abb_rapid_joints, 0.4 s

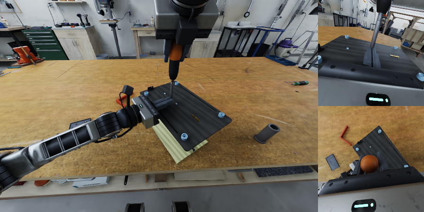R joints 134 27 -99 105 -78 83 -106, 437 -56 349, 50 3 -86, 7 -100 0, 35. L joints 42 39 -63 124 -165 17 40, 423 -49 198, 48 -87 0, -87 -48 0, 1. Torso joints 325. Base. Head -2 42. Camera 124 -3 445, 74 -3 -67, -3 -100 0
T_ROB_R: MoveAbsJ [134.1,26.8,-98.6,105.5,-78.1,82.7,-106.3], vmax, fine, tool0;
T_ROB_R: g_MoveTo 34.5;
T_ROB_L: MoveAbsJ [42.2,39.4,-63.3,124.1,-164.7,17.0,39.8], vmax, fine, tool0;
T_ROB_L: g_MoveTo 1.1;
Set_torso [325.3];
Set_base [0.0,0.0,0.0];
Set_head [-2.0,42.1];

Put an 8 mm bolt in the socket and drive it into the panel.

T_ROB_R: MoveAbsJ [134.1,26.8,-98.5,105.4,-77.9,82.8,-106.5], vmax, fine, tool0;
T_ROB_R: g_MoveTo 24.6;
T_ROB_L: g_MoveTo 16.7;
